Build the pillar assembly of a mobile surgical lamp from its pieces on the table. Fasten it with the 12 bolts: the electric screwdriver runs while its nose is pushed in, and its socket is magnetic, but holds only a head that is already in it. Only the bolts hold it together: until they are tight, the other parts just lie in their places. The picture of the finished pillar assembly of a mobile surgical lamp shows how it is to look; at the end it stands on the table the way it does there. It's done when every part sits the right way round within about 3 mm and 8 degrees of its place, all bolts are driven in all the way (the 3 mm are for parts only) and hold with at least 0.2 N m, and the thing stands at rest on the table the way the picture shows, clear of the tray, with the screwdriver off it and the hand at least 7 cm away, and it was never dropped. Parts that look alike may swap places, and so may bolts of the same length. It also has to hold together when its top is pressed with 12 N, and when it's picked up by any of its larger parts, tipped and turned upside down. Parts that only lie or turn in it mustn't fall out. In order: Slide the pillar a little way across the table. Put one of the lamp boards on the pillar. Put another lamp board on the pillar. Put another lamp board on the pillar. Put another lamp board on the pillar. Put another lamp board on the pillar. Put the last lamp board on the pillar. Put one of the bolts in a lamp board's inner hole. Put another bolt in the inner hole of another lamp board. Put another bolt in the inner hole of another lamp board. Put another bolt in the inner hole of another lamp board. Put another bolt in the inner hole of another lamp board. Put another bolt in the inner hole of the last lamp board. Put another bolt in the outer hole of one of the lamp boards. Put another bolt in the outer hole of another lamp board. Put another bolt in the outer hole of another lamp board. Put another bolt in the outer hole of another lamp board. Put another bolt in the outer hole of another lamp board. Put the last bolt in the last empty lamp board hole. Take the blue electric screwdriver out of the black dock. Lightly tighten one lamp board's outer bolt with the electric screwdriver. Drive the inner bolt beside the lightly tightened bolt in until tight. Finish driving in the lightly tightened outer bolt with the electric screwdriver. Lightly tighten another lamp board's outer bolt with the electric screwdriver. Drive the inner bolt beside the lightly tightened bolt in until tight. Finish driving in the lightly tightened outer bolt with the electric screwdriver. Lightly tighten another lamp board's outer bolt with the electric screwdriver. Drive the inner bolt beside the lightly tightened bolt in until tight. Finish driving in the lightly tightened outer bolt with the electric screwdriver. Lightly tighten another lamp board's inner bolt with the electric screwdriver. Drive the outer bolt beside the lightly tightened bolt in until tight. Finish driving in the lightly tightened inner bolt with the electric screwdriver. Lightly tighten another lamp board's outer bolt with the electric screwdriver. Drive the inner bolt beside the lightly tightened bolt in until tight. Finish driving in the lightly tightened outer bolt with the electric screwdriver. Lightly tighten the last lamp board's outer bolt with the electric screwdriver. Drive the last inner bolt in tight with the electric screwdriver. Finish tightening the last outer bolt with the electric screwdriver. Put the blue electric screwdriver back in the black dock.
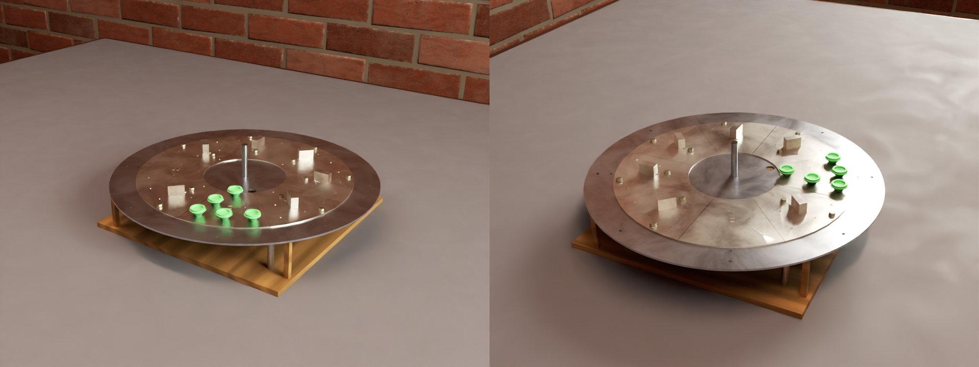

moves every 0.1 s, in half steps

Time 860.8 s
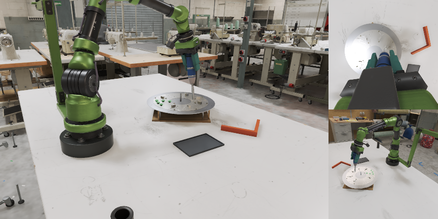C520 R534548511530595512577483439037e452474465

R483510515482500477500
R486510513486500480500
R491510509489500487500e484506512
R495508504
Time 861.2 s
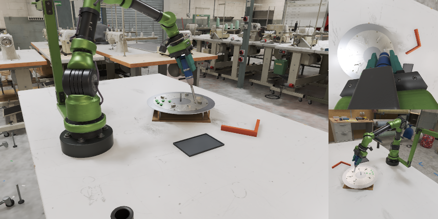C520 R531550514543590501574466442037e446476469

R496504502499500498500e505498496
hold
hold
hold
hold
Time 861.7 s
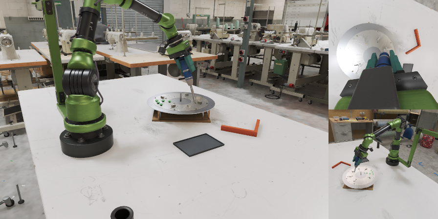C520 R530551514544590501573465442037e446475469

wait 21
R499498503
hold
hold
hold
hold
hold
hold
hold
hold
hold
hold
hold
hold
hold
R500502500
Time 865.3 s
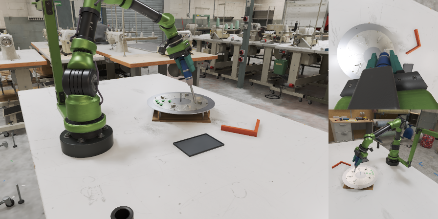C520 R530551515544590501573465442037e446475469

R499508498
R499508498
hold
hold
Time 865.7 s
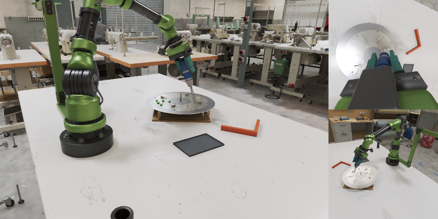C520 R530552515544590501573465442037e446476469

hold
hold
hold
hold
